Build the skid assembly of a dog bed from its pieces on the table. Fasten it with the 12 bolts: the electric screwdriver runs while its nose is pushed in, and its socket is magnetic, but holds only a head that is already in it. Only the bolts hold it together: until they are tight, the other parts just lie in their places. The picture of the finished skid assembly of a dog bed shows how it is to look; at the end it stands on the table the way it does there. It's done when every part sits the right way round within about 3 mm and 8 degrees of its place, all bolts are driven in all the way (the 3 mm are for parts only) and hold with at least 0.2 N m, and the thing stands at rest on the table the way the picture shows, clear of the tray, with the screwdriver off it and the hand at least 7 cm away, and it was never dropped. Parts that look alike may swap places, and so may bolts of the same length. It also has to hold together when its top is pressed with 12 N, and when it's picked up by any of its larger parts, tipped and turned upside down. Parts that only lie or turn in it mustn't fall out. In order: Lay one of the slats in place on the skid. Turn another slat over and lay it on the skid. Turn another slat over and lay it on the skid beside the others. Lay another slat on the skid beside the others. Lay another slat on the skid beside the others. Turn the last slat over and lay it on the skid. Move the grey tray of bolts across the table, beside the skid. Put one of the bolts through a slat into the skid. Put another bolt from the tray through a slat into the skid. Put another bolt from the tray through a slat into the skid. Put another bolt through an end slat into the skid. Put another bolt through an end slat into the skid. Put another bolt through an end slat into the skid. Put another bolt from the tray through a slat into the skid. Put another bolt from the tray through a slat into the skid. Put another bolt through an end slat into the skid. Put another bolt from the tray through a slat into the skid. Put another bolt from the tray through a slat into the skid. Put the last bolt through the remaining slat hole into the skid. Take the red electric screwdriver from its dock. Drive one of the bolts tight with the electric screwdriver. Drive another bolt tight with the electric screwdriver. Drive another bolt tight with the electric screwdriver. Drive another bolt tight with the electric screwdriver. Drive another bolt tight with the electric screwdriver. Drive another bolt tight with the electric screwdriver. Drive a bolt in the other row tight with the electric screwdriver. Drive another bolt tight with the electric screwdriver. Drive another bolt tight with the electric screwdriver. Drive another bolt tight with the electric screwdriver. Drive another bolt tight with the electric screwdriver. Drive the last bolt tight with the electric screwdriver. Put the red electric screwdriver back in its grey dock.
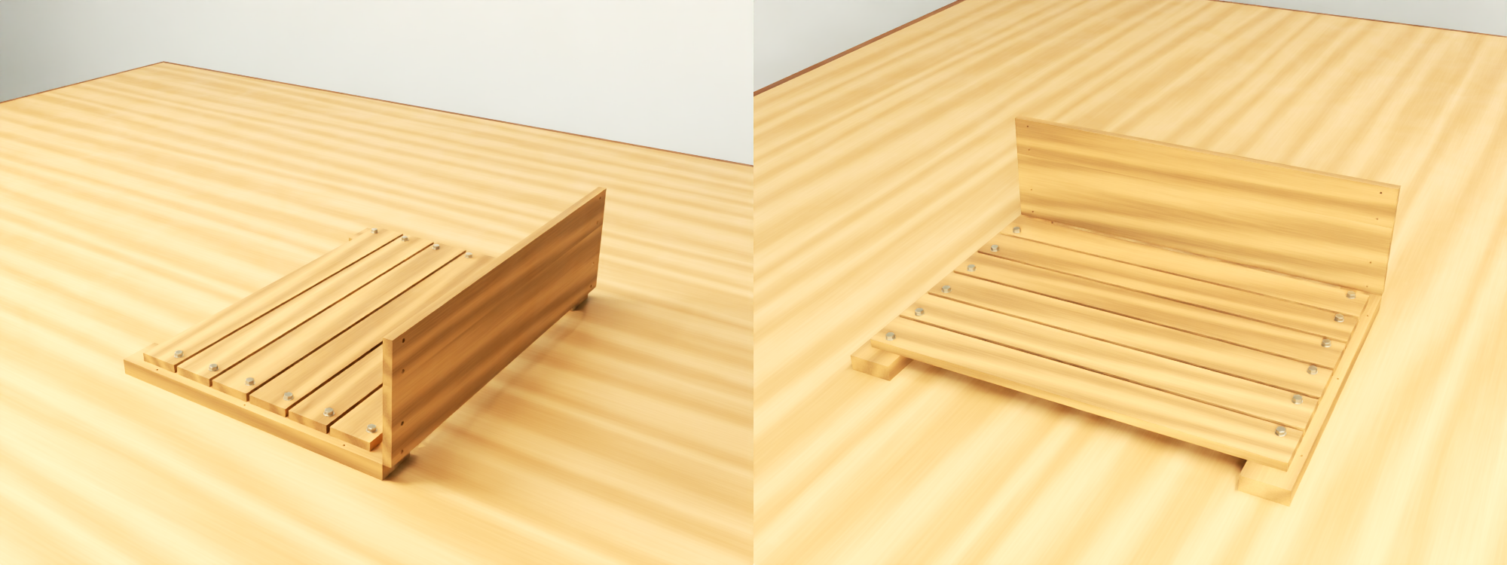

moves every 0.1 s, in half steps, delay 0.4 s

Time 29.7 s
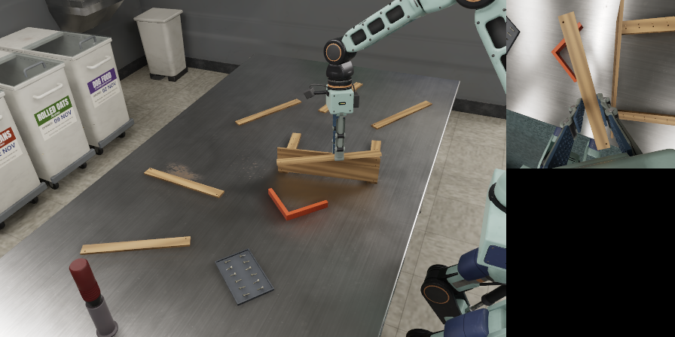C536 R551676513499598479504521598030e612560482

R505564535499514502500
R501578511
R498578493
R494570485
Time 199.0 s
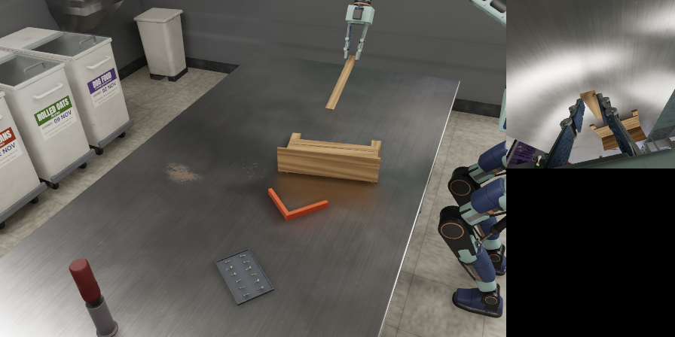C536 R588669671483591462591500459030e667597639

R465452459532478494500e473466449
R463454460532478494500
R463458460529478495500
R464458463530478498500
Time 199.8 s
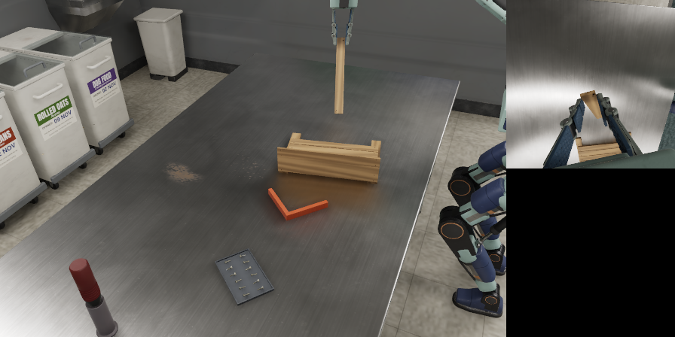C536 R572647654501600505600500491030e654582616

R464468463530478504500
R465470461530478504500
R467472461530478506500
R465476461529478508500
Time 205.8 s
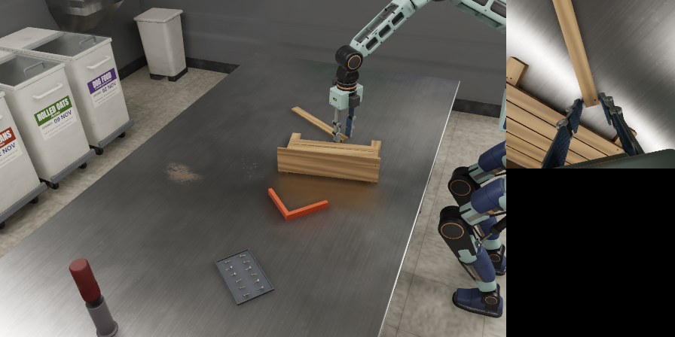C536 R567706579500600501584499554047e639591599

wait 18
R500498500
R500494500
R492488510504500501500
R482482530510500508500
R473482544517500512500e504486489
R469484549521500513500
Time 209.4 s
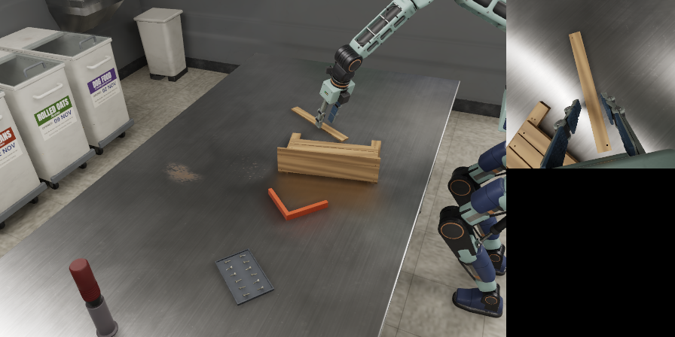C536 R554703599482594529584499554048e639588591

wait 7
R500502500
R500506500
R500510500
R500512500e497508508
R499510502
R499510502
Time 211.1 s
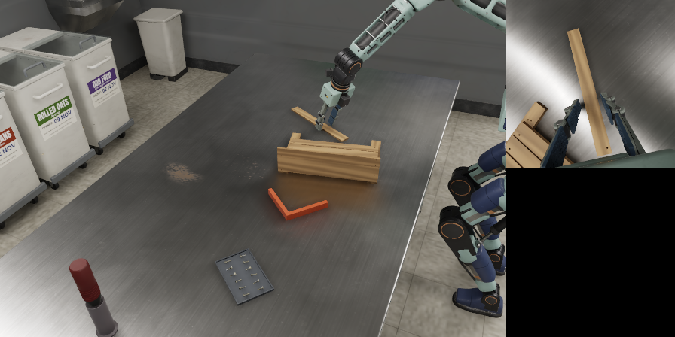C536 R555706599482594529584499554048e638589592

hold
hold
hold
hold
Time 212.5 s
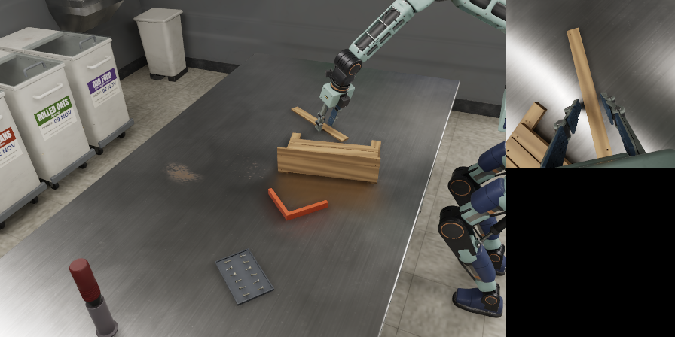C536 R554706599482594529584499554048e638590592

hold
hold
hold
hold
hold
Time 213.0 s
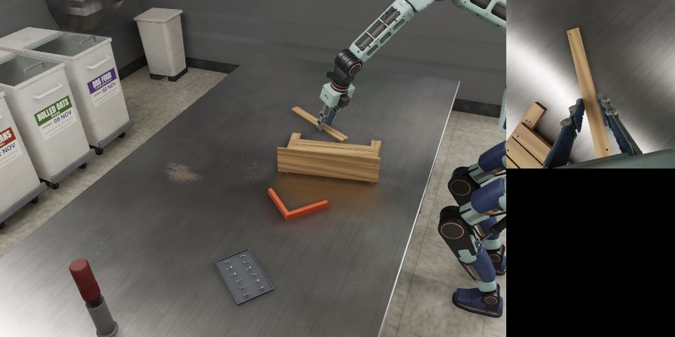C536 R554706599482594529584499554031e638590592

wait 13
R500496500
R500488500
R504480495499496502500
R511478480497484503500
R518478466496474507500
R525482458493468508500
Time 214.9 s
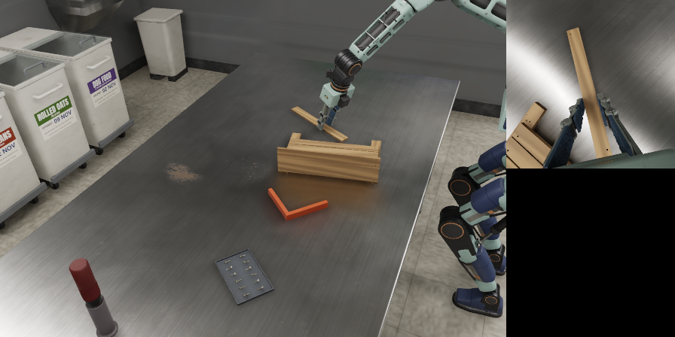C536 R554706599482594529584499554030e638589592

R525486456492464506500
R525488456492464506500
R524488453489464507500
R527488452489464507500
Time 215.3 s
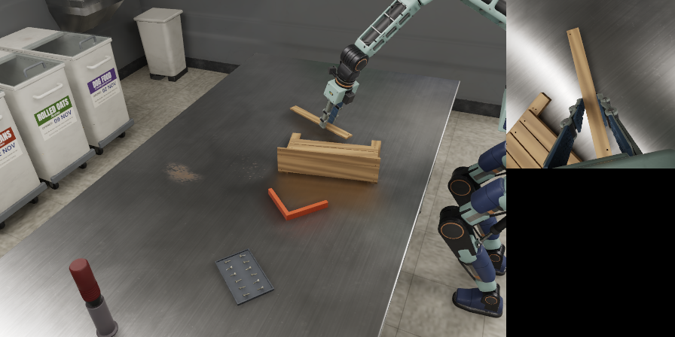C536 R557701594475594524576504565030e644580593

R527490452490464505500
R529494453490466505500e525494540
R525500456491468503500
R520508465491474501500
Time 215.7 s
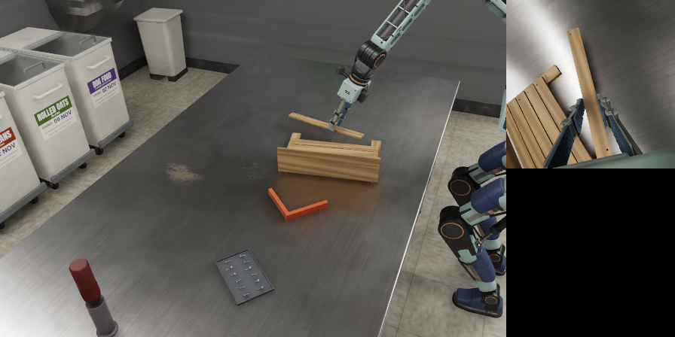C536 R563699584465593509555512582030e651574597

R514516471493480502500
R506520483
R501518492
hold
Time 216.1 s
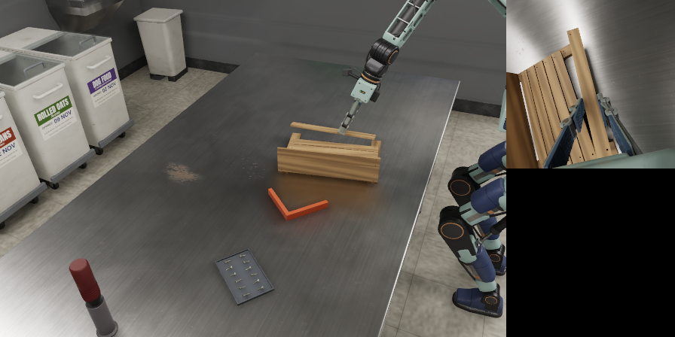C536 R568697575462592496535519592030e654573602

hold
R500500500
hold
hold
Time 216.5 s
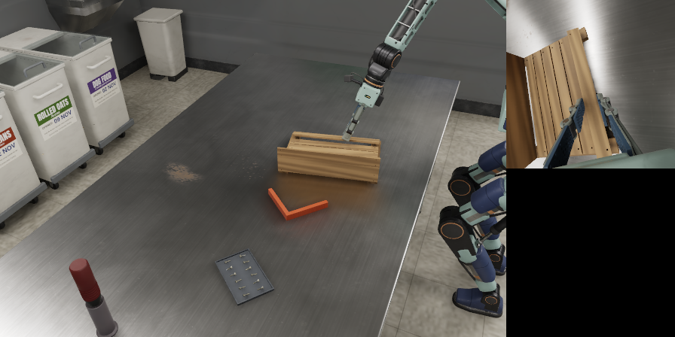C536 R570701571461592489526522594030e653575604

hold
hold
hold
hold
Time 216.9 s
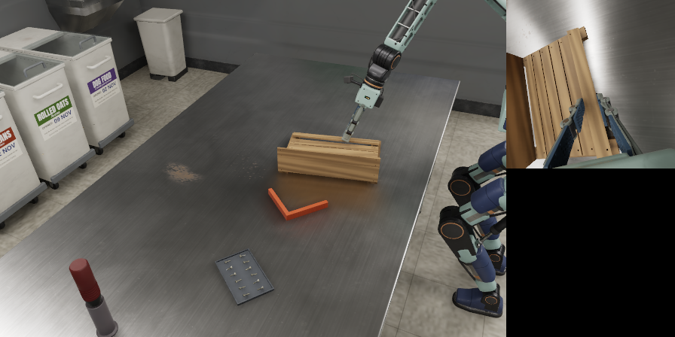C536 R570701571461592490527522594030e653575604

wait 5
R500504500
R500506500
hold
R500502500
hold
hold
hold
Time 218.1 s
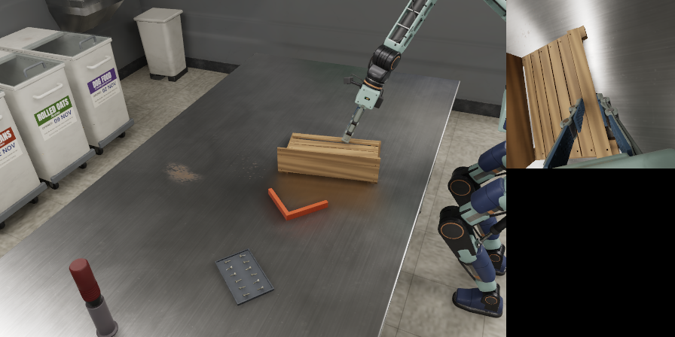C536 R570702571462592490527522594030e653575604

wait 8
R500500500500500500515
R500500500500500500507
hold
hold
hold
hold
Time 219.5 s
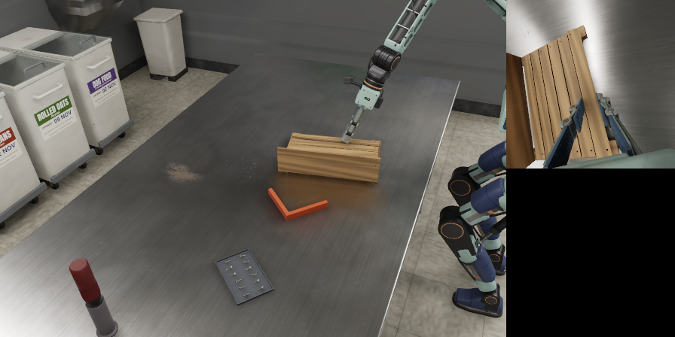C536 R570702571461592490527522594040e652576604

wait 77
R500494500
R502488501
R501484503
R501482504
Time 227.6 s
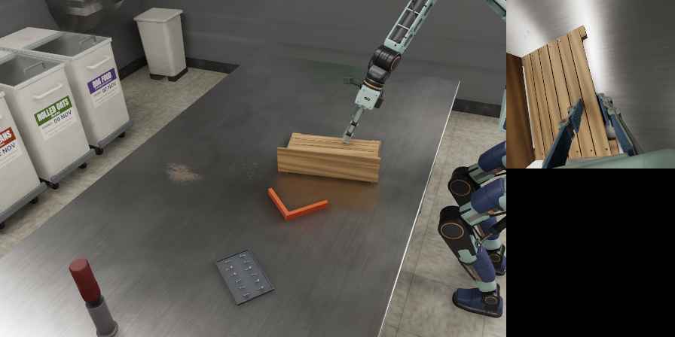C536 R570702571461592490527522594037e652576604

R501472504
R501456503
R499442502
R497436501
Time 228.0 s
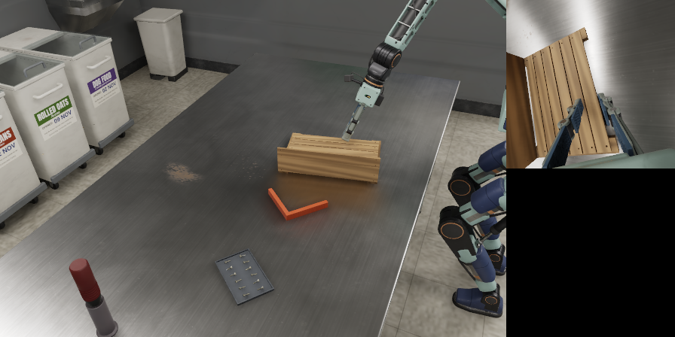C536 R570699572461592490527522594037e654574605

R497432501
R500432500
R500438500e527486513
R500446500
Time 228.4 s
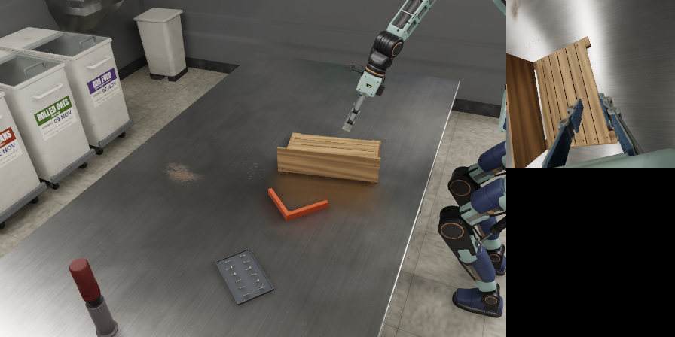C536 R570688572461592490527522594037e660570607

R500466500
R499486497
hold
hold
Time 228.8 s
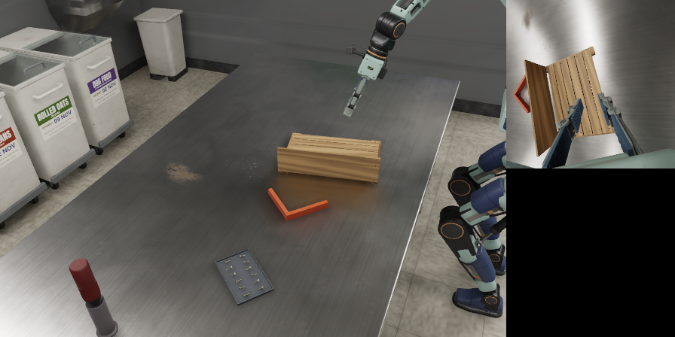C536 R570674572461592490527522594037e667566609

hold
hold
hold
B500502500
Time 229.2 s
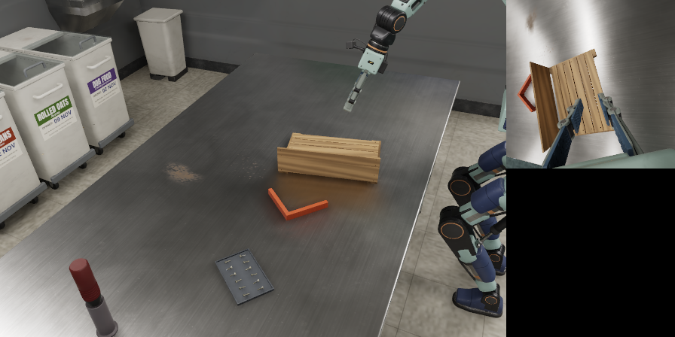C536 R570672572461592490527522594037e667565609

B500504500
B500507500
B500509500
B500512500
B500515500
B500517500
R500500500 B500519500
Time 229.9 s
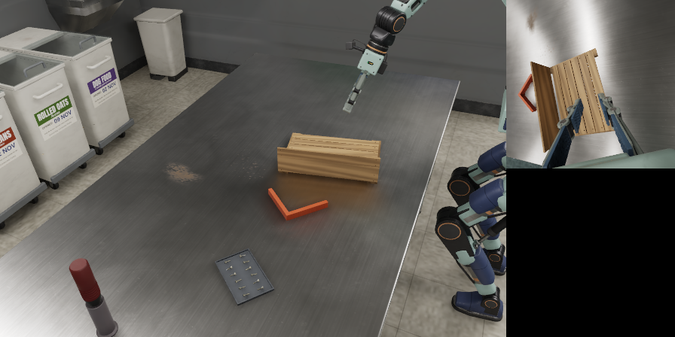C536 R569672570461592490527522594037e666565607

B500521500
B500524500
B500526500
B500528500
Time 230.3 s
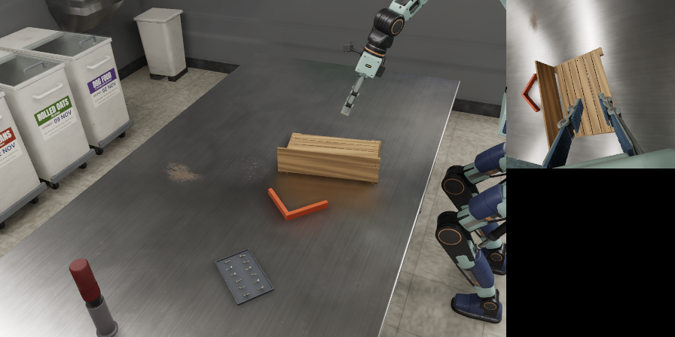C536 R566672564461592490527522594037e663565600

B500529500
B500531500
B500533500
B500534500
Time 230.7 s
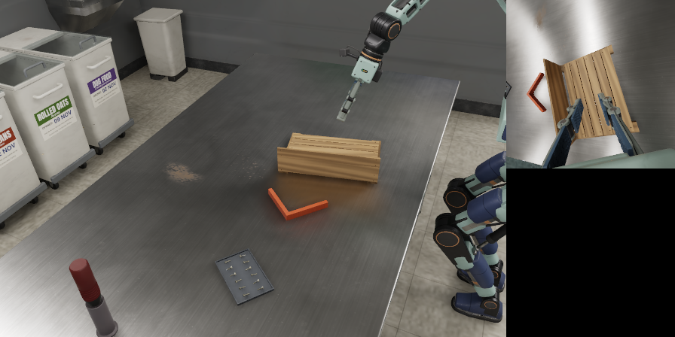C536 R561672555461592490527522594037e658565591

B500536501
B500537501
B500538500
B500539500
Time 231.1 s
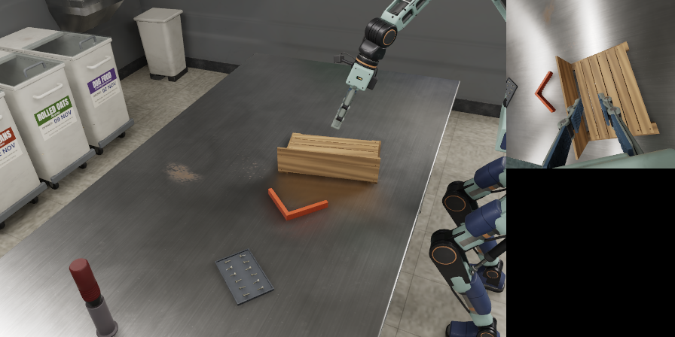C536 R555672543461592490527522594037e651565578

B500539500
B500540500
B500540500
B500540500
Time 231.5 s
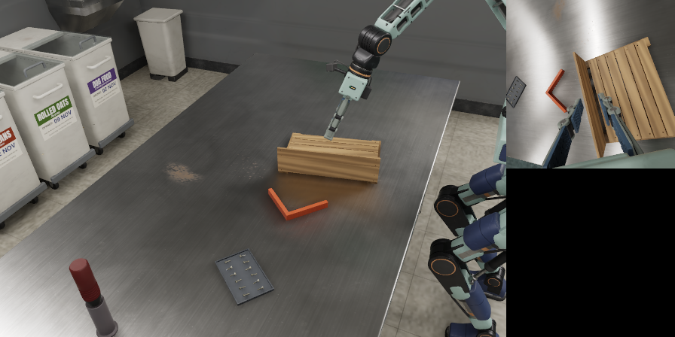C536 R547672528461592490527522594037e644565564

B500540500
B500540500
B500540500
B500540500
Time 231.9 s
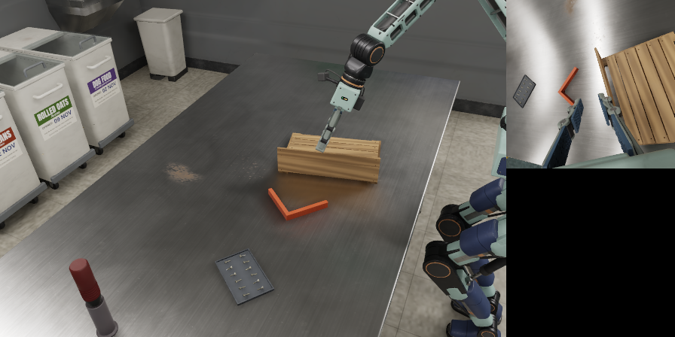C536 R539672513461592490527522594037e636565548

B500539500
B500537500
B500536500
B500536500
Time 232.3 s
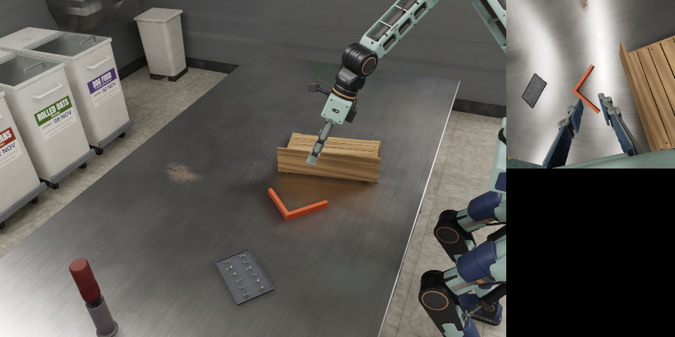C536 R532672499461592490527522594037e630565537

B500535500
B500533501
B500531501
B500530500
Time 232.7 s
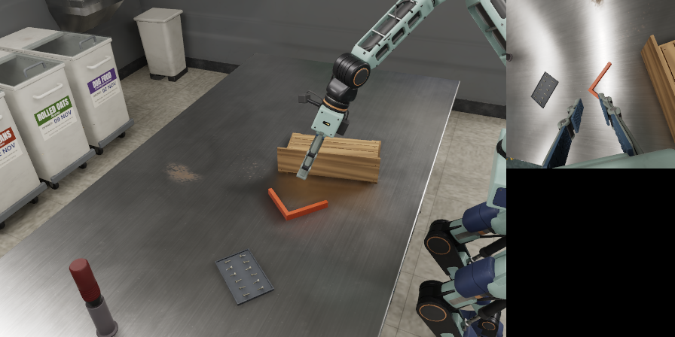C536 R523672483461592490527522594037e620565519

B500528500
B500526500
B500524500
B500521500
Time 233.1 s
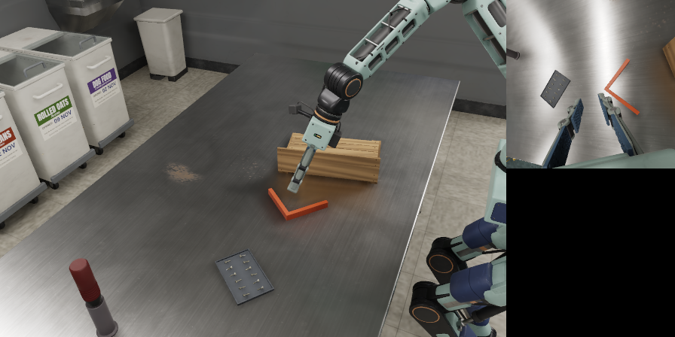C536 R518672472462592490526522594037e615565509

B500519500
B500517500
B500514500
B500512500
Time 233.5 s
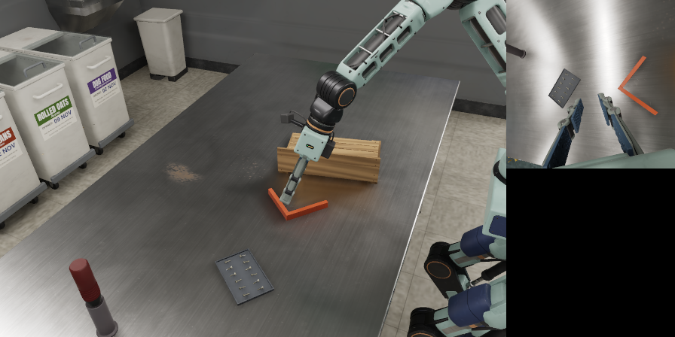C536 R512672461462592490527522594037e609565497

B500509500
B500507500
B500504500
hold
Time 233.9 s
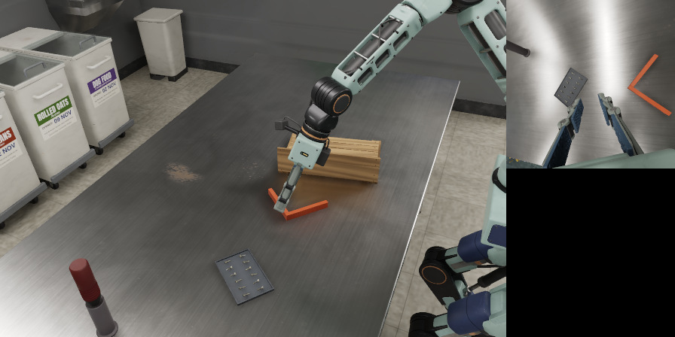C536 R509672454462592490527522594037e606565491

hold
hold
hold
hold
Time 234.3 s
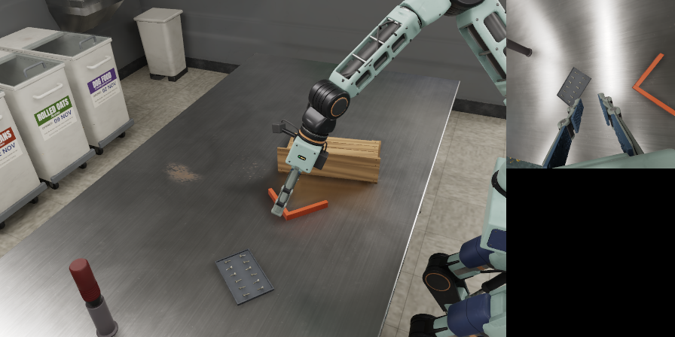C536 R507672452461592490527522594037e605565490

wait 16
R500500500500500500540
R494504494501508496540
R482512484501518492540
R472522471503526486540
R468530470503532484540
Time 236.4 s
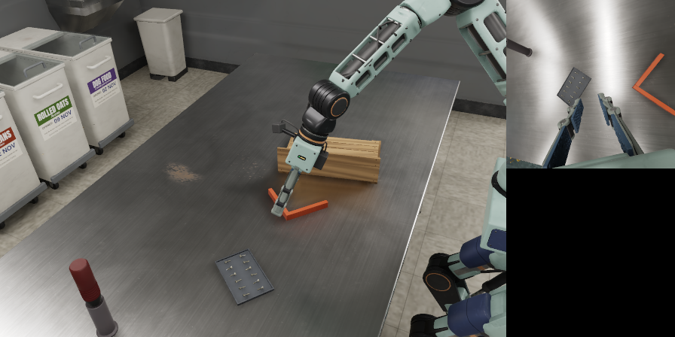C536 R507672452461592490527522594038e605565490

R465534467501534484532
R465536467499534483500
R462538468499534483500
R462540468499534485500
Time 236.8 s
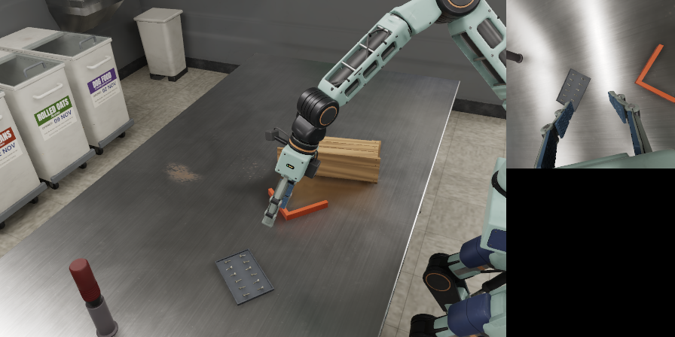C536 R502677447469595497545517588095e595569481

R462544468499534485500
R462546468497534484500
R462548468494534485500
R464550469494532485500
